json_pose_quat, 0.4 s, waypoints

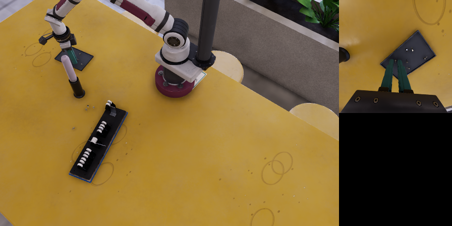R 196 -411 788, -5 4 -100, -61 -79 0, 11. Camera 673 495 1875, -41 -32 -85, -62 79 0
{"arm": {"position": [0.196, -0.411, 0.788], "rotation": [0.012, -0.946, 0.324, 0.029], "gripper": 0.011}}

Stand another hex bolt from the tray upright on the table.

{"arm": {"position": [0.201, -0.414, 0.775], "rotation": [0.012, -0.946, 0.324, 0.027]}}
